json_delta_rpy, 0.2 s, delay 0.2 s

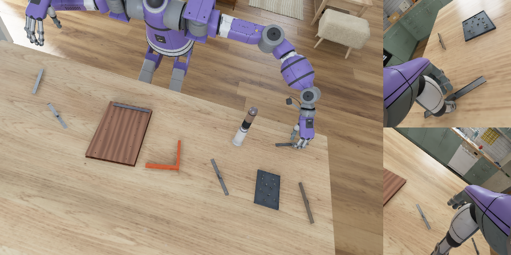R 421 -293 303, 0 0 -100, 100 0 0, 96, tips 15 -12 123, 21 106 124, 4 106 125, -13 107 122. L 337 754 23, 0 0 -100, -92 -39 0, 23, tips 15 -28 124, 23 -65 126, 6 -66 126, -10 -40 66. Base. Camera 1074 359 902, -59 -6 -81, -27 95 13

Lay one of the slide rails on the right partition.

{"left": {"position": {"x": -0.1, "y": 0.1, "z": -2.6}}}
